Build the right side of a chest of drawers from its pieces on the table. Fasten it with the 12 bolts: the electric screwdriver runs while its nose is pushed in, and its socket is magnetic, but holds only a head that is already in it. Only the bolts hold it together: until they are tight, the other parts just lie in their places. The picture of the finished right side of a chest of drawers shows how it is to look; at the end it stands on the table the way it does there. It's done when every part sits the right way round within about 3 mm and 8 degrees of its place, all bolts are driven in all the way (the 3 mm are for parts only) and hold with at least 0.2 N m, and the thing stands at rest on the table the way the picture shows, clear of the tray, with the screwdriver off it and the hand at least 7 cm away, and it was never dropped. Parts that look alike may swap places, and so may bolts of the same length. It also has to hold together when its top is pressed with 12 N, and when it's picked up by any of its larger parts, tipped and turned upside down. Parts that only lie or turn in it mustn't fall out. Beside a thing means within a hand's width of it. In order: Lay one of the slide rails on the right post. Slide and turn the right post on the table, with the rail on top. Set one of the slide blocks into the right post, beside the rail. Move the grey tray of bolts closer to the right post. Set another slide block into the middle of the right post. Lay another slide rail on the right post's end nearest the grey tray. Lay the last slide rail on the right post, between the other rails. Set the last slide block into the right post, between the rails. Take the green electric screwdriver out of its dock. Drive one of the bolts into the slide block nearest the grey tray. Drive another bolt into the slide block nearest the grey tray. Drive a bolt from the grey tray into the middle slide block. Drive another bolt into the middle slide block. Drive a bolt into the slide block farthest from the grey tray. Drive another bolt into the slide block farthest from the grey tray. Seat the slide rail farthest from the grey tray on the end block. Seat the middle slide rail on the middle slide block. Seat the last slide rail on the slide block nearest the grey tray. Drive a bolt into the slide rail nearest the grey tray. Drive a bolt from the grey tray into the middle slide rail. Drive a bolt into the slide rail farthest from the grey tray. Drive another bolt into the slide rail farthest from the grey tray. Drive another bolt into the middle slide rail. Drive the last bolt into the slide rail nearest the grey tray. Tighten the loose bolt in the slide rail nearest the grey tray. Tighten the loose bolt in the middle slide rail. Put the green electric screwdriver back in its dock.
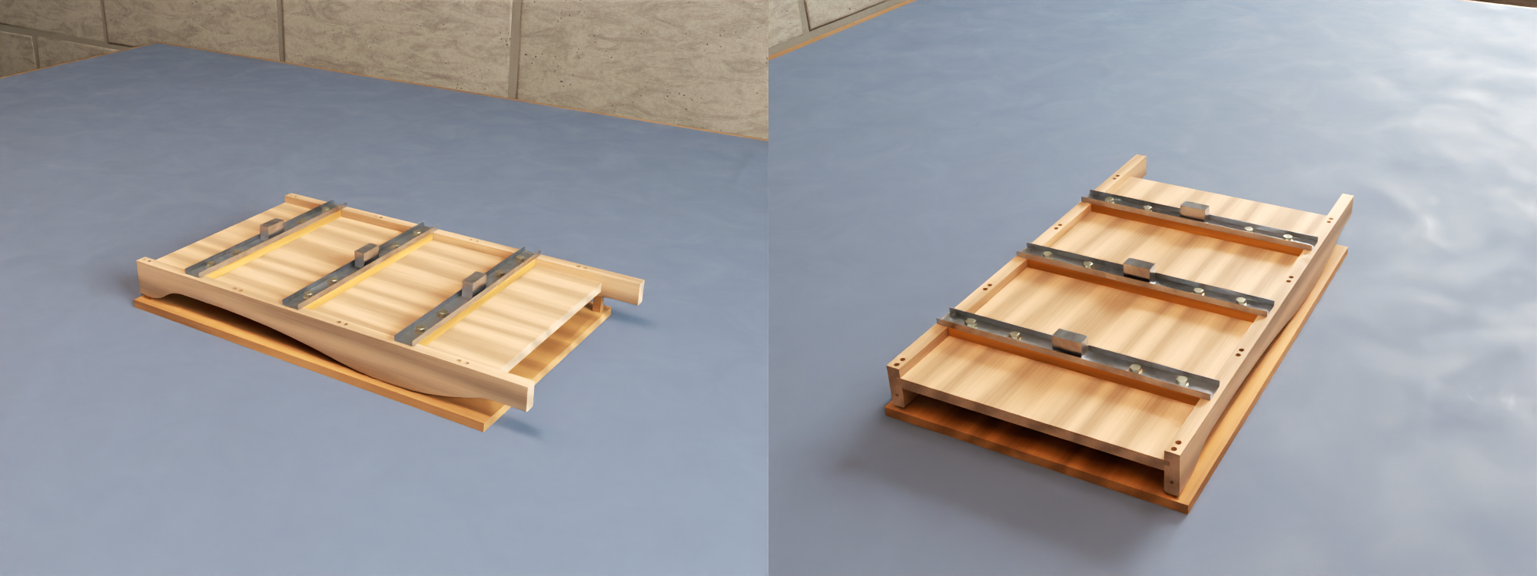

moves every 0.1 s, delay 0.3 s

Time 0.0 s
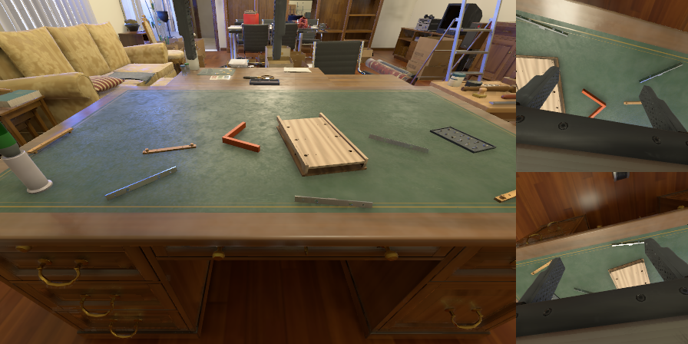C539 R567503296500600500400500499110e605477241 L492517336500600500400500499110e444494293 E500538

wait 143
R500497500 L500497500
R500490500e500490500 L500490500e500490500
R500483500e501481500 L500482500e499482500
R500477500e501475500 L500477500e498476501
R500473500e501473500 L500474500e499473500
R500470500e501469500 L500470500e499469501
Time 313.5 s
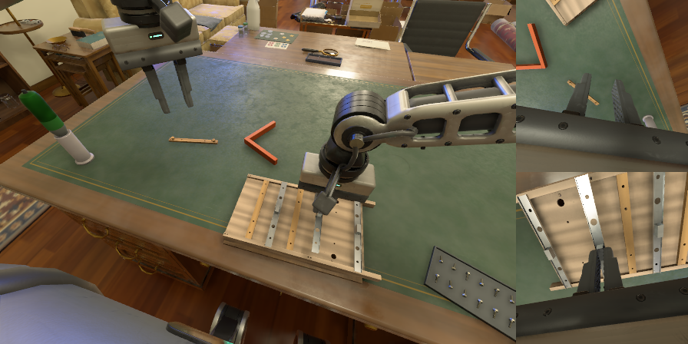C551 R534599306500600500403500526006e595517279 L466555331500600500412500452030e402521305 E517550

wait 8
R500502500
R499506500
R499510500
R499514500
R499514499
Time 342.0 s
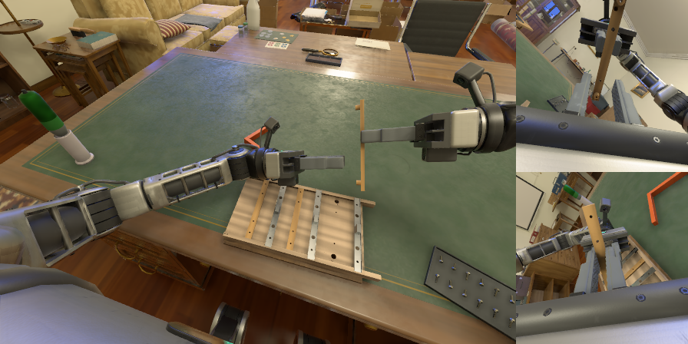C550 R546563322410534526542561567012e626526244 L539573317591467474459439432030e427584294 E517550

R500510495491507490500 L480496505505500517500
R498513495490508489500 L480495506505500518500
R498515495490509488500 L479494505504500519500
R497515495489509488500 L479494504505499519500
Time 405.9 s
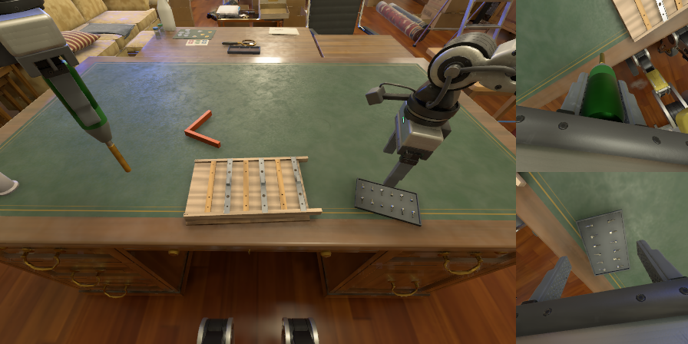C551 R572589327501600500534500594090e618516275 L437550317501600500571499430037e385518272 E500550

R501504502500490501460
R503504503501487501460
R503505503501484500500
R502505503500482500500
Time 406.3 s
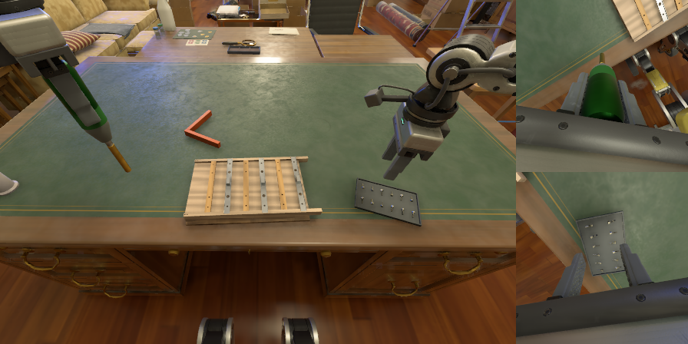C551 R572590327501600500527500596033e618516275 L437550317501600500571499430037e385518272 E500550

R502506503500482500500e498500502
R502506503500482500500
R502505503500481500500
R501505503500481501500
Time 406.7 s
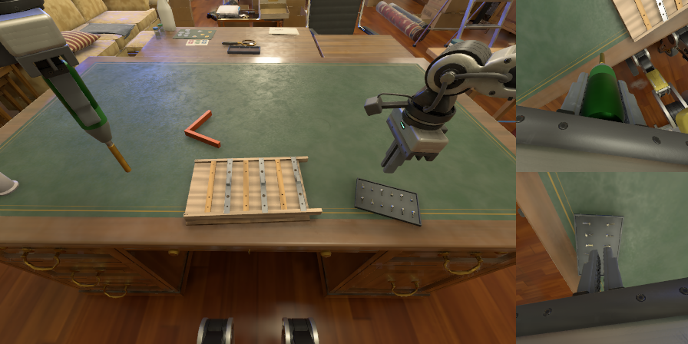C551 R573592328500600500503500600006e618517276 L437550317501600500571499430037e385518272 E500550

R501506502500482501500
R502506502500482500500
R503507503500481500500
R503507503500481500500
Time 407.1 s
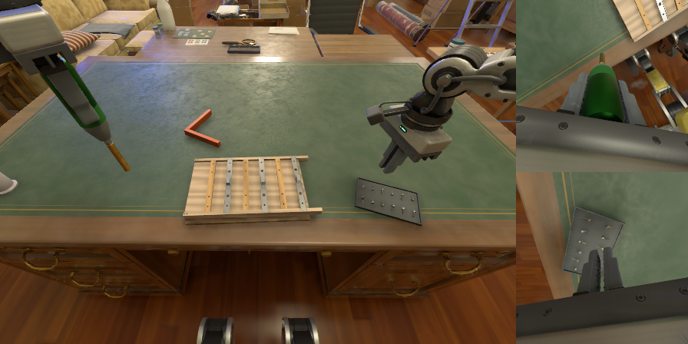C551 R573594330500600500475500597006e618517276 L437549317501600500571499430037e385518272 E500550

R503506503500482500500
R503505502500482500500e499500502
R503506502500481500500
R503506503500481500500
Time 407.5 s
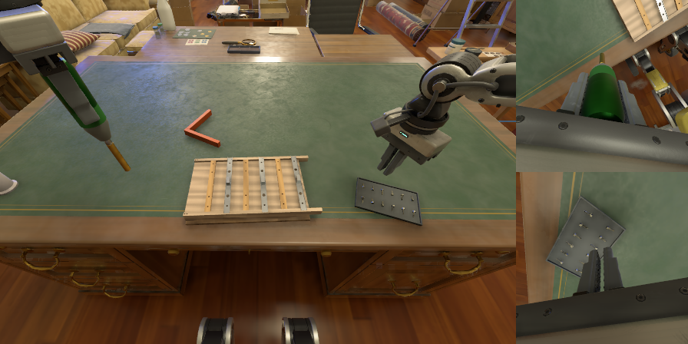C551 R575597331500600500449500586006e617519277 L437549317501600500571499430037e385518272 E500550

R503507503500482500500
R502508502500483500500
R501511502500486501500
R500515502500489501500
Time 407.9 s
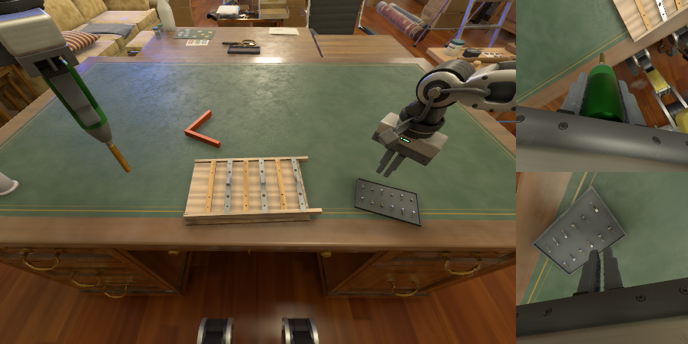C551 R576600332500600500427500568006e617521278 L437550317501600500571499430037e385518272 E500550

R500517502500492500500
R501517501
R500514500501499500500
R500509500
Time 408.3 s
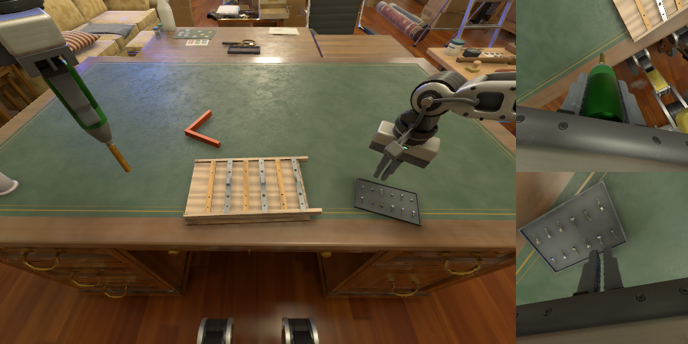C551 R576606333499600499415500552006e616523279 L437550317501600500571499430037e385518272 E500550

R500504500500500500500
hold
hold
hold
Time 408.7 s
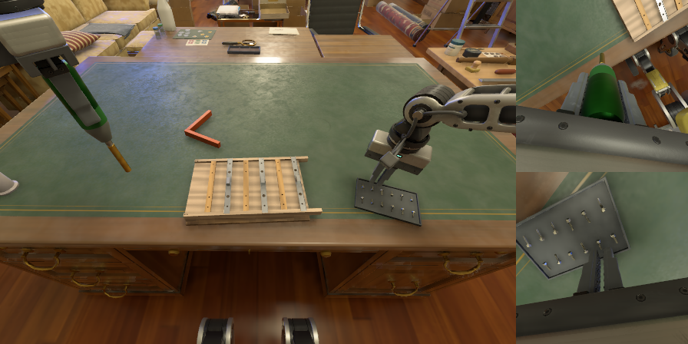C551 R576611333499600500414500550006e615525281 L437550317501600500571499430037e385518272 E500550

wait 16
R500501500500499500500
R500504500501496500500
R500506500501494500500
R500508500501494500500e498500502
R500508500501496500500
R500506500500498500500
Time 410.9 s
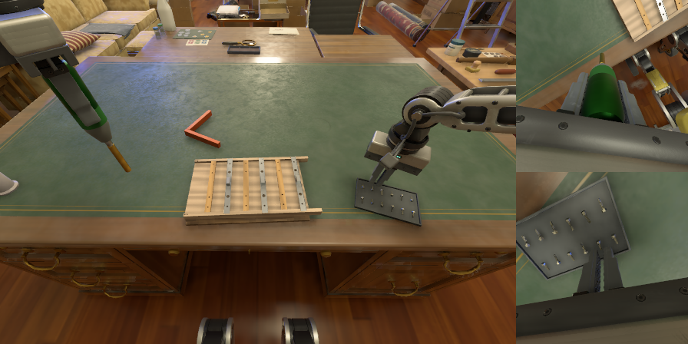C551 R576612333499600500412499548006e615526281 L437550317501600500571499430037e385518272 E500550

R500504499
R499503499
R499503499
hold
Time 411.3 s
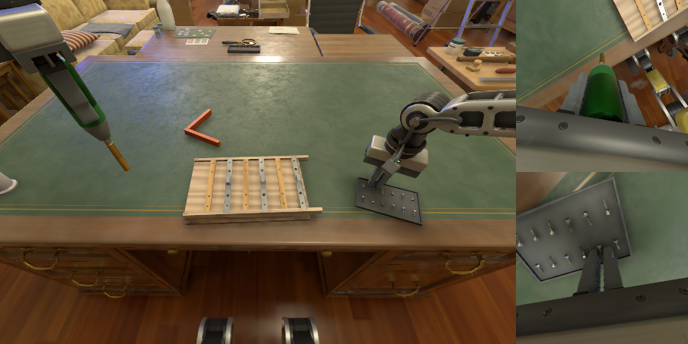C551 R576614333500600501409499542006e615525281 L437549317501600500571499430037e385518272 E500550

hold
R501500500500500500493
hold
R500500500
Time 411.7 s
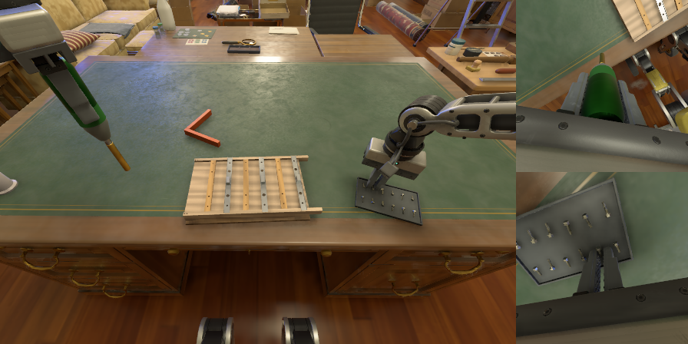C551 R576615333499600501409499542006e615526282 L437549317501600500571499430037e385518272 E500550

hold
hold
hold
hold
hold
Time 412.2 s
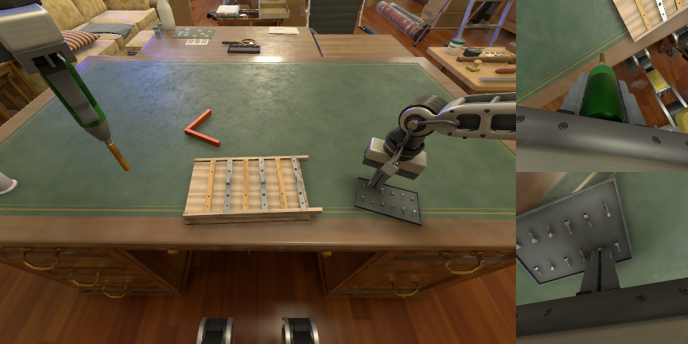C551 R576615333499600501409499542001e615526282 L437549317501600500571499430037e385518272 E500550

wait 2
R500499500
R500496500
R501493499
R501489499
R500486500
R499487500
R499491500
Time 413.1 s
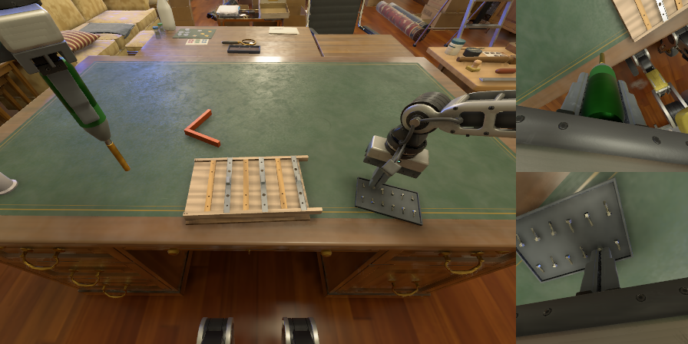C551 R576613333500600501409499542001e615525281 L437549317501600500571499430037e385518272 E500550

R500495500
hold
hold
hold
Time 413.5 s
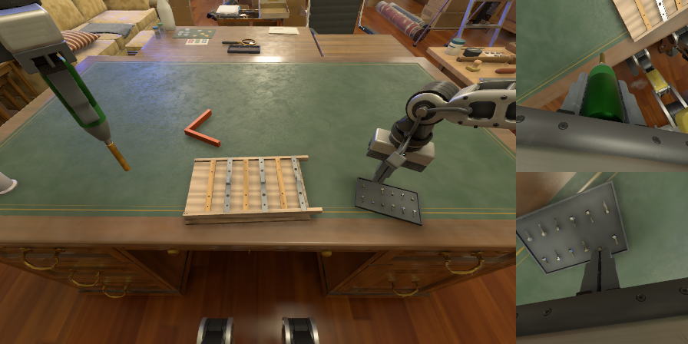C551 R576608333499600501409499542001e616523280 L437549317501600500571499430037e385518272 E500550

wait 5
R500499500 L501499500
R501495500 L506499500500499500500
R500490500500501501500 L513499501500498500500
R497486500498502503500 L524500503500496500500
R492484499496503504500 L534500504500494500500
R486485499494504507500 L542500505500493500500
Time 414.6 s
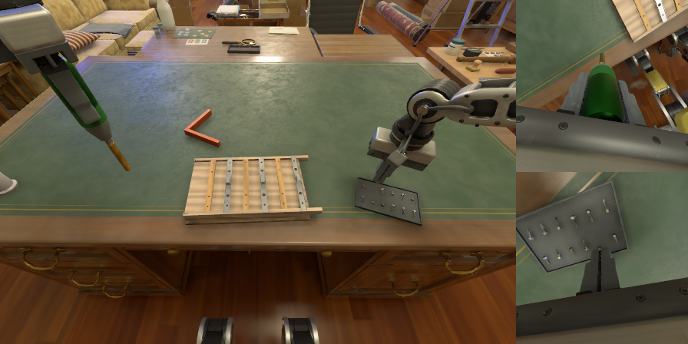C551 R576607333500600501409499542001e616523280 L438549317501600500572499431037e386518273 E500550

R482488498493506510500 L548499505500492500500e529488527
R479493498492507511500 L551499504500491500500
R477496498491508512500 L552498504501491500500
R477498498490508513500 L551499505501491500500
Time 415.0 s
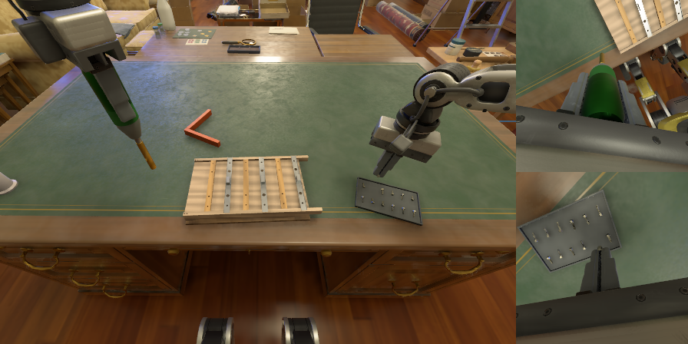C551 R573601333493600496412496547001e616522279 L452549319501600500577499437037e394516282 E500550

R477497499491508513500 L551499507500491499500
R477497499491509512500 L550501506500491499500
R477498499490509512500 L549502505500491500500
R477498499490508513500 L550502505500491500500
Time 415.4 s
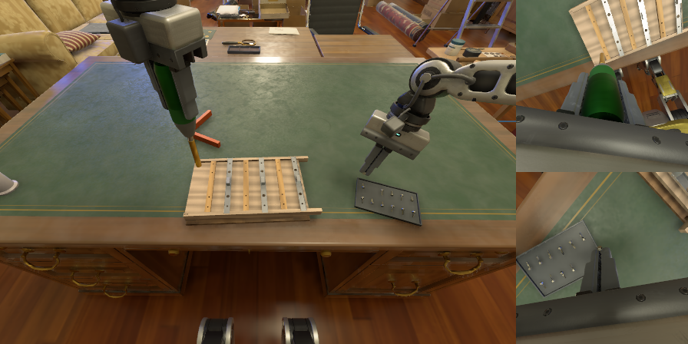C551 R563599332474595484419488558001e614524282 L474550321500600500585500448037e410512294 E500550

R477498499491508513500 L550500506501492500500
R475497499491508512500e495508505 L545500505501493500500
R474496499491508512500 L538499504501493499500
R476497499491509513500 L526500504500495499500
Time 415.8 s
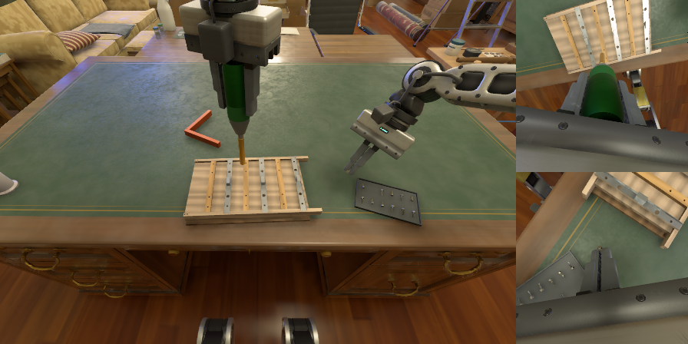C551 R553598331455586475430484570001e612529285 L496551324500600499592499460037e429510301 E500550

R478497499491509513500 L516501503500497500500
R478496499491508512500 L507500502
R476495499491508512500 L502499500
R477496499490508513500
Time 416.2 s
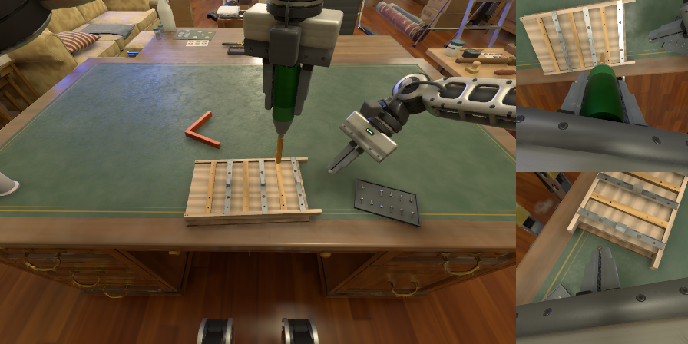C551 R542598331437571470443482580001e610534287 L512552326500600500595500469037e445509303 E500550

R479496500490509513500
R478495501491509512500e497512501
R478495500491508512500
R478495500491508513500
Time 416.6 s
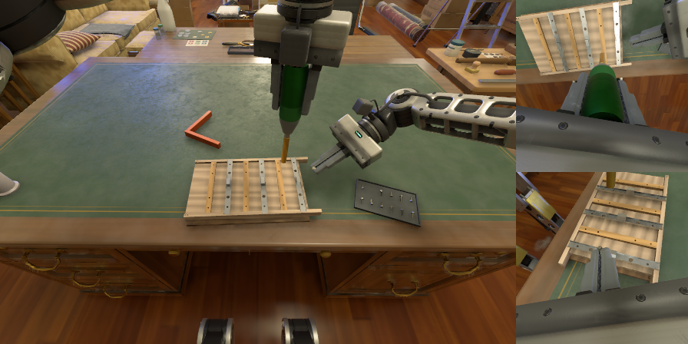C551 R532596330421554470456485589001e608540288 L515553326500600500596500470037e447509303 E500550

R480495501491508513500
R482495501492507511500
R484496501493507509500
R488497500495505507500
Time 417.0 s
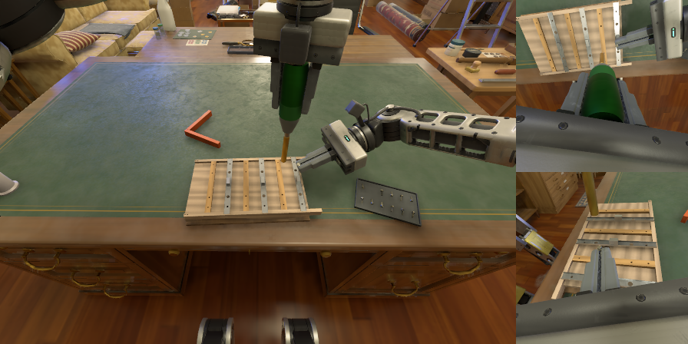C551 R523593330409534475470492595001e607546288 L514552326500600500595500470037e447509303 E500550

R493498500497503504500
R497498500498501502500
hold
hold
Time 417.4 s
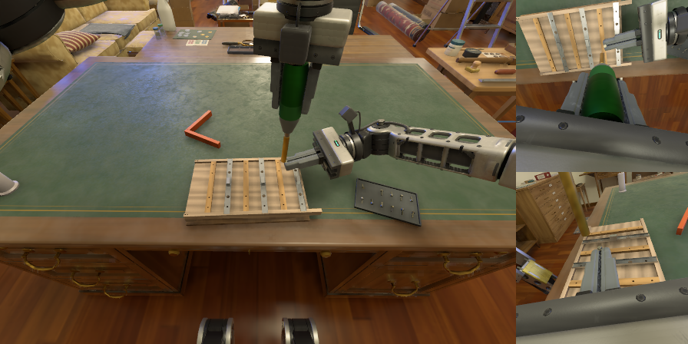C551 R516592330404518481480499598001e606552287 L514552326500600500595500470037e447509303 E500550

hold
hold
hold
hold
R500500500
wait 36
L500499501
L500499504
L500501506
L501502508
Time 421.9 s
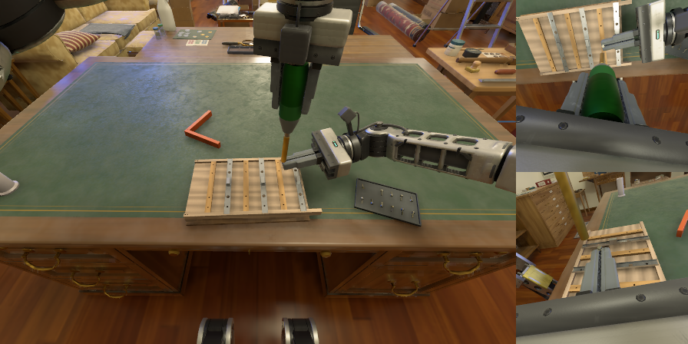C551 R515591330403516481481500598001e605552287 L514552326500600500595500470037e447509303 E500550

L502503508
L501502506
L500502505
L500501503
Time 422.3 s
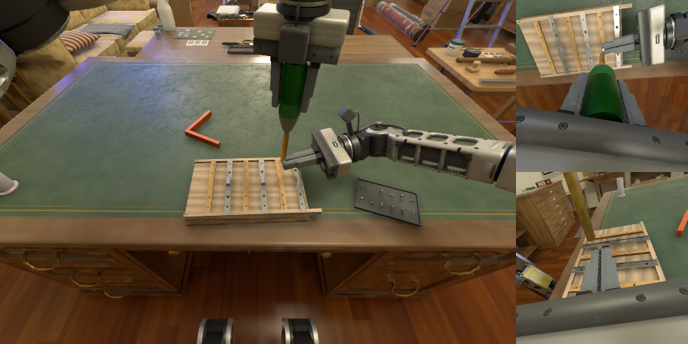C551 R515591330403516481481500598001e605552287 L515553329500600500596500470037e448509304 E500550

L500501501500503500500
L500501500500510500500
L499500500500517500500
L499500500500519499500
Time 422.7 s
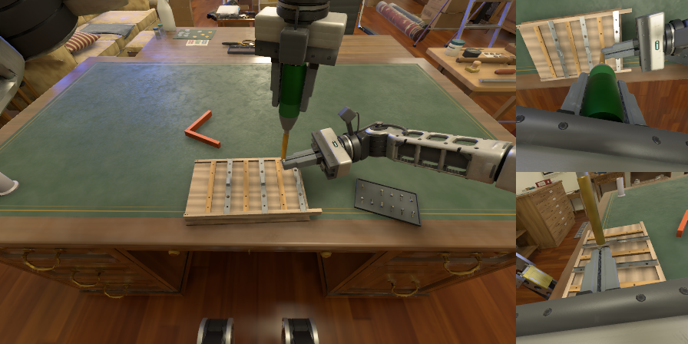C551 R515591330403516481481500598001e605552287 L515554331500600500595500470037e449510304 E500550

L499500499500519499500
L500500499500519500500
L501499500500519500500
L501499501500519500500
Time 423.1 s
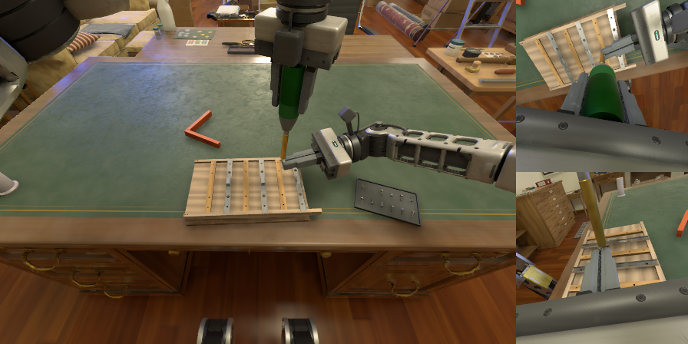C551 R515591330403516481481500598001e605552287 L515555331501600500587499451037e449511304 E500550

L500499501500520500500
L499499500500520500500
L499499500500519500500
L500500500500519500500
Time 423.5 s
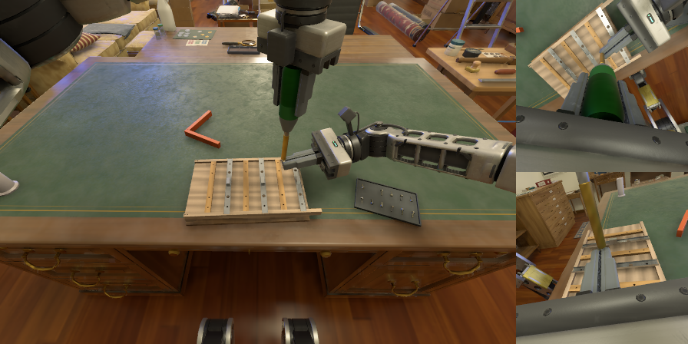C551 R515591330403516481481500598001e605552287 L515555331501600499569499428037e449512304 E500550

L501500499500519500500
L501499499500519500500
L500498500500519500500
R500499500 L499499501500519500500
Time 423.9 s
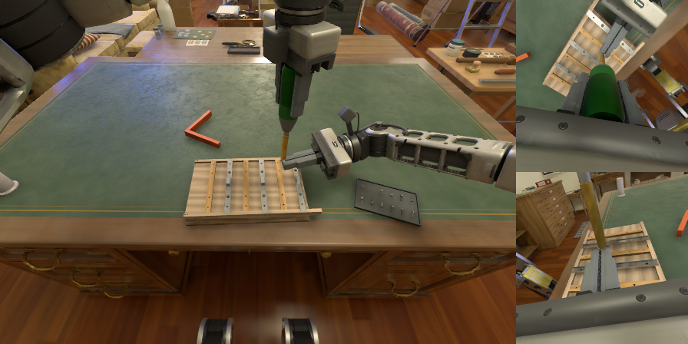C551 R515591330403516481481500598001e605552287 L515556332500600499545499411037e449513304 E500550

L499499501500519500500
L499499500500519500500
L500499500500519500500
L501499500500519500500
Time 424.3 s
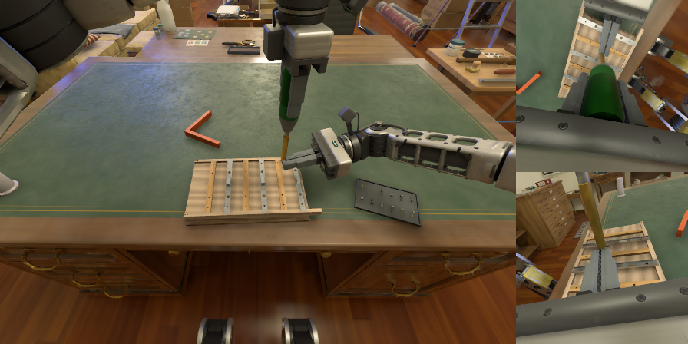C551 R515591330403516481481500598001e605552287 L515556332500600499517499401037e449514305 E500550

R500500500 L501500500500516500500
hold
L499501499499502500500
R500499500
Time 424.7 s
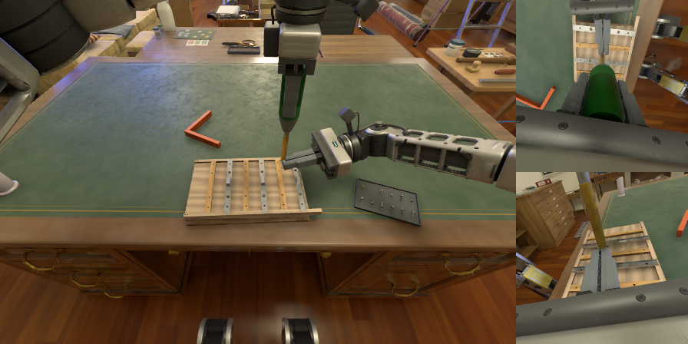C551 R515591330403516481481500598001e605552287 L515555332500600499488499401037e449514305 E500550

L500500500500500500500
L500500500
hold
hold
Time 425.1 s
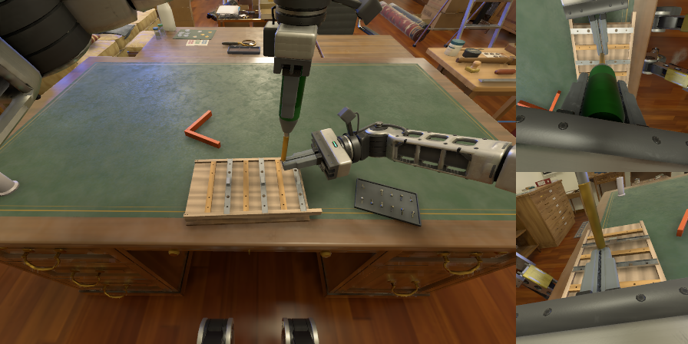C551 R515591331403517481481500598001e605552287 L515556332500600499480499402037e449515305 E500550

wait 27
R500499500500500500514
hold
hold
hold
hold
hold
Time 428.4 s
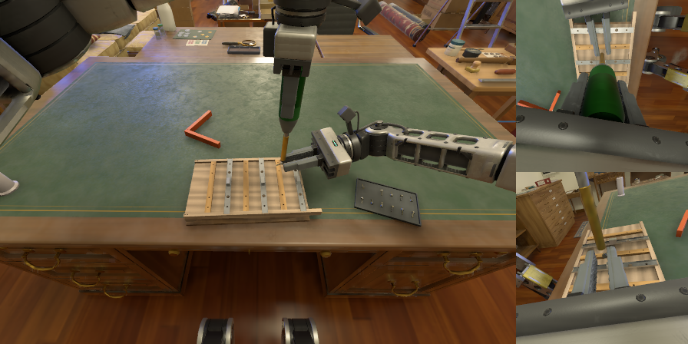C551 R515591331403517481481500598015e605552287 L515556332500600499481499402037e449515305 E500550

hold
hold
R502500500
R505500501 L500498500
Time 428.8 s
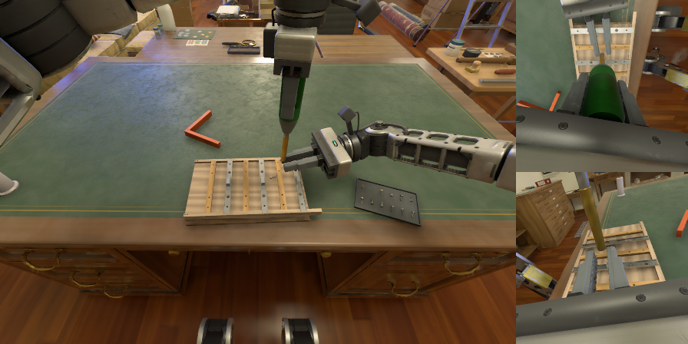C551 R515591331403517481481500598015e605552287 L515556332500600499481499402037e449515305 E500550

R510499501501500500500
R516499501502499498500e506492498 L501498501
R520500499503497496503 L501499502
R522501498505495493500 L500502503
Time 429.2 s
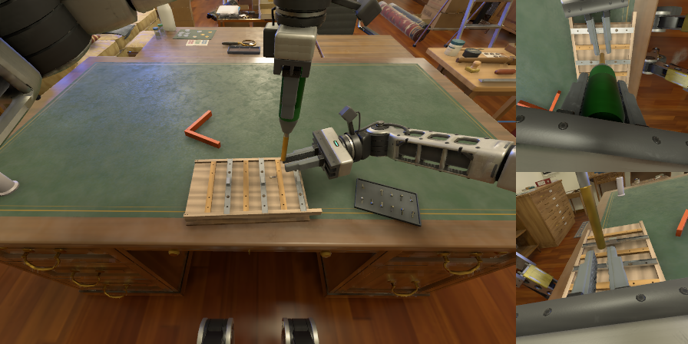C551 R516591331403517481481500598015e606552286 L515556332500600499481499402037e449515305 E500550

R522503496507494490495 L499508507
R521504495509493488500 L498515512
R520506493509492487500 L499519515
R520505493509491487500 L499520516
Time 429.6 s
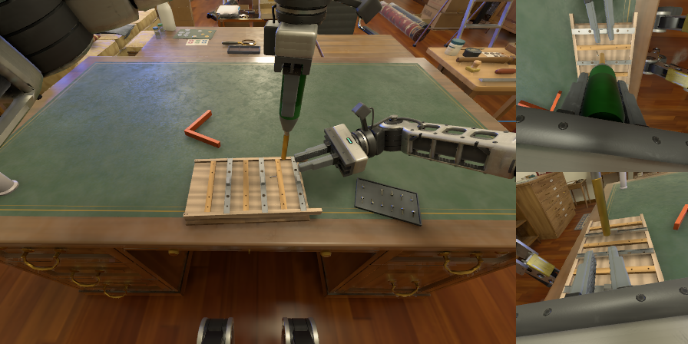C551 R524591331405523478477497597018e609548285 L515556333500600499481499402037e450515305 E500550

R521505493510491487500 L499518514
R522505494510491487500 L500512510
R522506495509492487503 L500506505
R521505495509492487500e505484497
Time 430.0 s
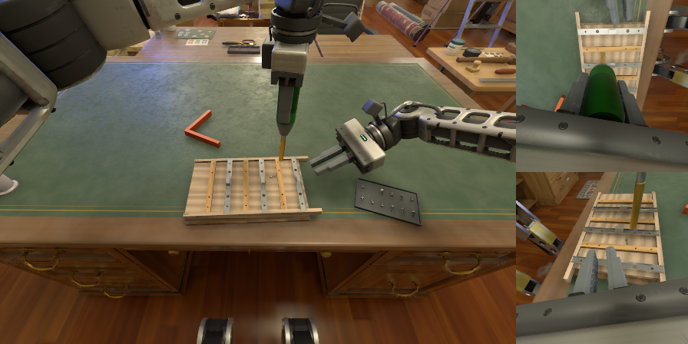C551 R533593328414544473465489593013e612542284 L514564339500600499481499402037e451519306 E500550

R521505495510491487495 Le499499500
R522505496510491486500e505487495
R523506496510492486500 L500498500e498496500
R523507496509492487500e506493493
